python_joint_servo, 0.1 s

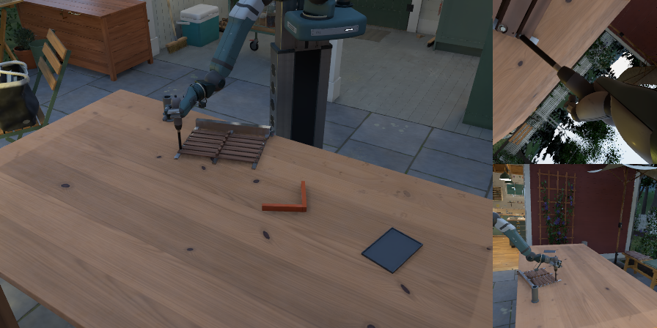R joints 59 76 68 -44 -90, 441 -710 163, -12 -98 -13, 99 -10 -10, 0, tips 35 63 103, 20 36 69, 5 34 70. Torso joints 711. Base. Camera 1869 -763 880, -81 20 -55, 25 97 -1
arm.servo_j([1.036, 1.320, 1.191, -0.770, -1.572])
arm.gripper.move(0.000)
arm.move_thumb(0.035, 0.063, 0.103)
arm.move_index(0.020, 0.036, 0.069)
arm.move_middle(0.005, 0.034, 0.070)
torso.move(0.711)
base.move(0.000, 0.000, 0.000)

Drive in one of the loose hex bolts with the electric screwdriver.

arm.servo_j([1.037, 1.327, 1.186, -0.775, -1.576])
arm.move_thumb(0.034, 0.065, 0.101)
arm.move_index(0.021, 0.047, 0.056)
arm.move_middle(0.006, 0.043, 0.057)
